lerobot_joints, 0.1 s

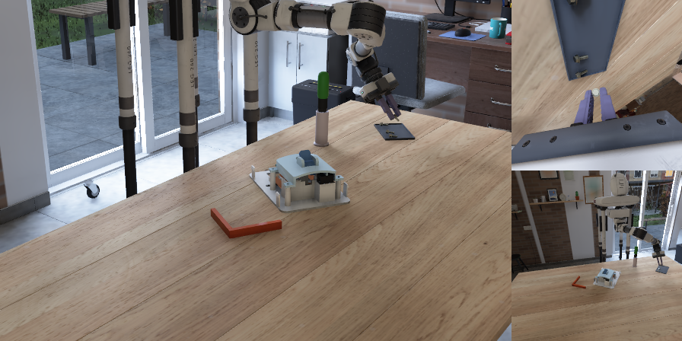R joints -2 95 -118 125 49 -94 -12, 569 301 78, 65 -6 -76, 44 84 32, 13. Torso joints 674. Base. Camera 1583 -1709 779, -57 73 -37, 79 61 0
{"j1.pos": -1.8, "j2.pos": 95.4, "j3.pos": -118.0, "j4.pos": 125.5, "j5.pos": 49.2, "j6.pos": -94.4, "j7.pos": -11.5, "grip.pos": 12, "t1.pos": 673.7, "forward.pos": 0.0, "left.pos": 0.0, "turn_left.pos": 0.0}

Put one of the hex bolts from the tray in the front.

{"j1.pos": 6.2, "j2.pos": 93.1, "j3.pos": -115.3, "j4.pos": 126.9, "j5.pos": 48.4, "j6.pos": -93.5, "j7.pos": -3.0, "grip.pos": 0, "t1.pos": 674.2, "forward.pos": 0.0, "left.pos": -0.2, "turn_left.pos": 0.0}
